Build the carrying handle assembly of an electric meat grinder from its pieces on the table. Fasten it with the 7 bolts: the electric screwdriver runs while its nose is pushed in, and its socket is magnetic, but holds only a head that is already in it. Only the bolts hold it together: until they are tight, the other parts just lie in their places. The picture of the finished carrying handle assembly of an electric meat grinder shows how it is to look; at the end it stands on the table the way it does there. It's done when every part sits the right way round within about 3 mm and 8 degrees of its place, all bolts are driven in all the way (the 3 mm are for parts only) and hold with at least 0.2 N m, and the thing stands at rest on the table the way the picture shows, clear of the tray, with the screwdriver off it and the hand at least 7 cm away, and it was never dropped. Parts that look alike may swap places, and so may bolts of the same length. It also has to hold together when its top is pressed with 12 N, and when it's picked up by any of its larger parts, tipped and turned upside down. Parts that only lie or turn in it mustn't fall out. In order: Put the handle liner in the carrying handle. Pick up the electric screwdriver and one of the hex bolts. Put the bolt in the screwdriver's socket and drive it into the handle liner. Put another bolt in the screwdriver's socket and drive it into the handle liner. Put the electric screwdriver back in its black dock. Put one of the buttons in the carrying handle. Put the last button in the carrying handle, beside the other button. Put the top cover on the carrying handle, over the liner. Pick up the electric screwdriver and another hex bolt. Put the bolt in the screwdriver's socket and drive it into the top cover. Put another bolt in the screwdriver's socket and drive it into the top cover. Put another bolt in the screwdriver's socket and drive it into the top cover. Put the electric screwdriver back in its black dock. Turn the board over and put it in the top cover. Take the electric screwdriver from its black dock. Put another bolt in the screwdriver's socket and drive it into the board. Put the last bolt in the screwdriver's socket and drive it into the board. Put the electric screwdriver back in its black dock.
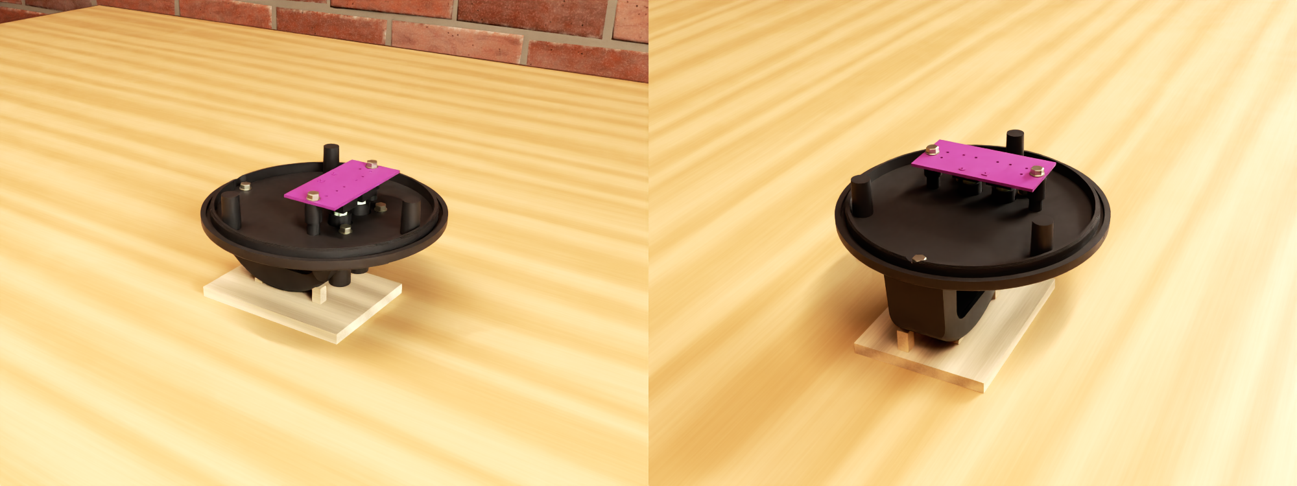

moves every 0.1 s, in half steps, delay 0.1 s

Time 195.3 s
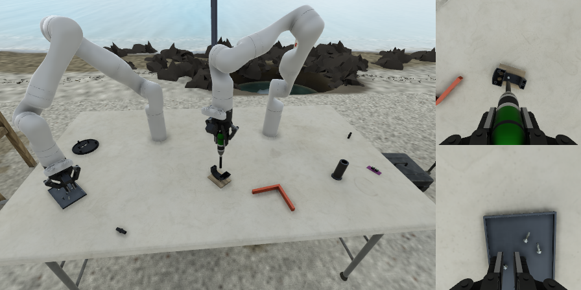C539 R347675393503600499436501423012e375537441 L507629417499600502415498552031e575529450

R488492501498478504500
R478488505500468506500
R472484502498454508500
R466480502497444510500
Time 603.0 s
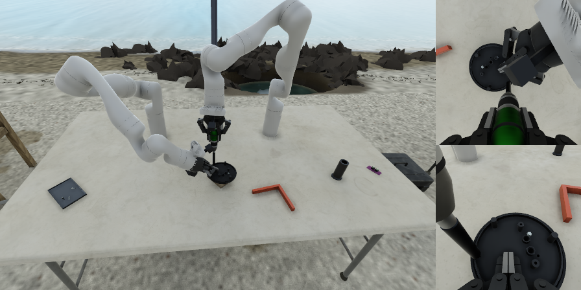C539 R503665412567564537551497414000e393562411 L500632425498600500401498511030e566525459

L502504500
L500504500
L500504500
L500502500
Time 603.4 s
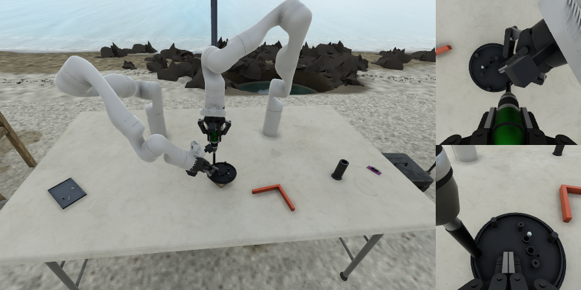C539 R503665412567564537551497414000e393562411 L500633425497600500401497511030e566525458

hold
L500500500
hold
hold
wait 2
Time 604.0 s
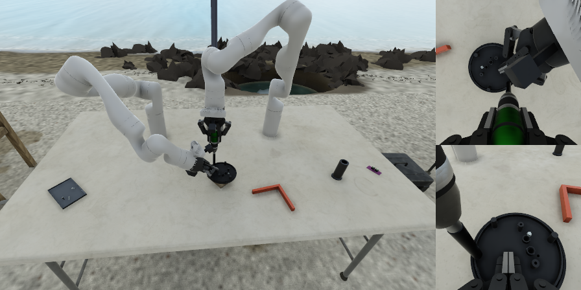C539 R503665412567564537551497414000e393562411 L500633425498600500401497511030e566525458

hold
L500500498
L500504498
L500508498
L500508500
L500508500
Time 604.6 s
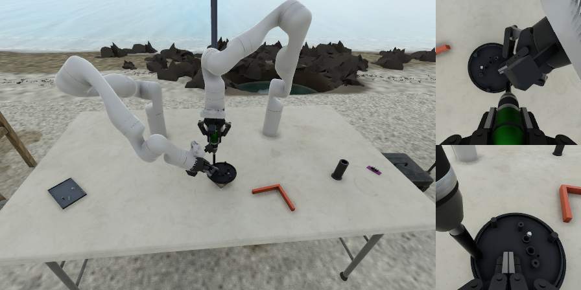C539 R503665412567564537551497414000e393562411 L500634425498600501401498511030e566525458

hold
hold
L500508500
hold
hold
L500508500
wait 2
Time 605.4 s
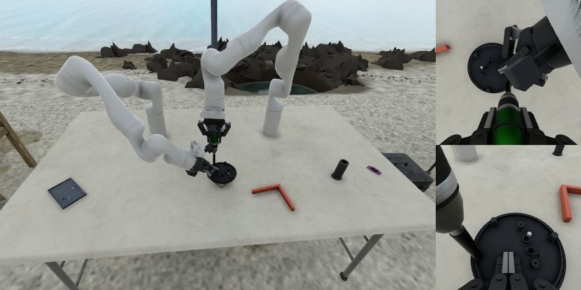C539 R503665412567564537551497414000e393562411 L500635425498600501401498511030e565526458

hold
hold
L500508500
hold
